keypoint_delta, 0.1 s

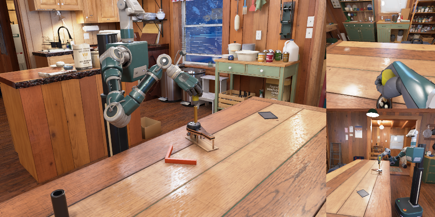R 159 323 1218, 48 81 34, 55 2 -83, 0, tips 13 40 123, 23 46 123, 8 48 122, -10 44 55, -22 42 51. Base. Camera 558, -1 30 95, 100 4 0

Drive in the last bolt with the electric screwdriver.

R501504500499499500499499500t499525489i496489495m497491494r500500501l500500500 B500500500
